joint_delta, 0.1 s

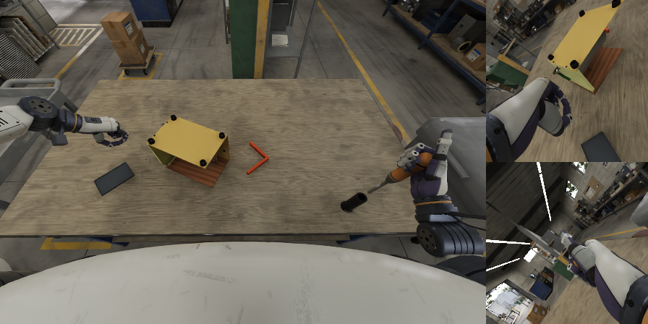R joints -51 30 35 133 33 8 100, 389 -390 371, 78 61 11, 60 -79 14, 0, tips 66 95 79, 21 33 69, 5 29 62, -11 27 60, -28 40 72. L joints 92 74 -116 78 135 -47 -71, 527 459 193, 0 0 -100, -61 79 0, 0, tips 18 -41 105, 19 -52 107, 6 -44 66, -10 -42 58, -21 -41 53. Torso joints 779. Base. Head 0 58. Camera 119 0 716, 53 0 -85, 0 -100 0

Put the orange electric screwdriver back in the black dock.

R509486478473447524529500t497501500i500502496m500505495r500503494l500500497 L447493509459542518445500t500499499i500501500m500500500r500500500l500500500 T498 B500500500
